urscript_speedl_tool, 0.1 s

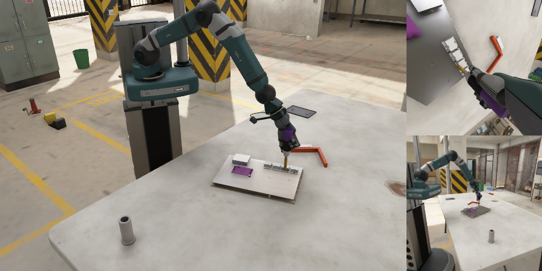R 312 667 1085, 25 54 -81, 56 60 57, 0, tips 71 93 78, 22 49 85, 5 41 72. Base. Camera 815, -2 48 88, 100 4 0

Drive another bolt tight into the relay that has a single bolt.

speedl(in_tool([0.000, 0.000, 0.000, 0.00, 0.00, 0.00]), a=5)
rq_move(255)
set_thumb([0.000, 0.000, 0.000])
set_index([0.000, -0.009, -0.004])
set_middle([0.000, 0.000, 0.000])
set_base([0.000, 0.000, 0.00])
